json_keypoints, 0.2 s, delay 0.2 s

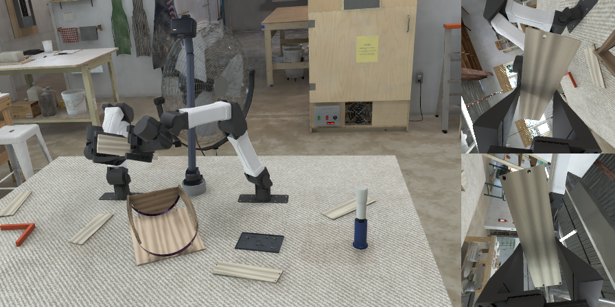R 289 -130 313, 50 80 32, -53 -1 85, 61. L 287 -96 312, -39 -89 -25, 53 1 -85, 61. Camera 1657 535 852, -91 -20 -37, -18 98 -8
{"right": {"points": [228.7, -226.2, 274.6, 310.2, -129.3, 278.3, 267.7, -129.9, 347.0]}, "left": {"points": [333.7, 10.9, 341.4, 308.4, -95.4, 277.4, 265.9, -95.9, 346.2]}}

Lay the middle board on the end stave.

{"right": {"points": [229.7, -226.3, 274.2, 314.8, -129.4, 271.6, 265.3, -130.1, 352.4]}, "left": {"points": [333.6, 11.0, 340.9, 307.5, -95.5, 278.6, 266.8, -95.9, 344.5]}}
